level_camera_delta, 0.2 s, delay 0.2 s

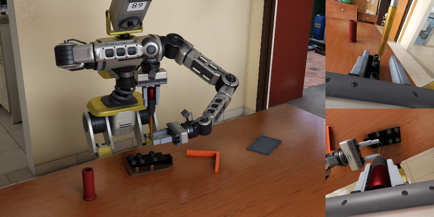R -45 648 1611, 0 100 0, -95 0 -31, 32. L -38 801 1617, -94 11 -31, -31 0 95, 44. Base. Camera 916, 0 39 92, 100 0 0

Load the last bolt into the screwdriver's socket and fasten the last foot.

R500514500500500500490 L498521501508500477500 B500500500
